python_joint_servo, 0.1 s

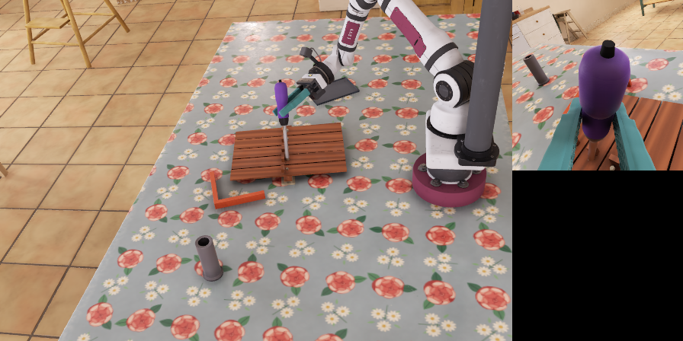R joints 46 53 103 50 93 21, 430 -110 138, 62 74 -27, 62 -67 -40, 29. Camera 111 1071 959, 26 -73 -64, -97 -22 -14
arm.servo_j([0.802, 0.924, 1.792, 0.875, 1.627, 0.370])
arm.gripper.move(0.029)

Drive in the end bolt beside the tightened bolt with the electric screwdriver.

arm.servo_j([0.783, 0.837, 1.872, 0.922, 1.564, 0.355])
arm.gripper.move(0.020)
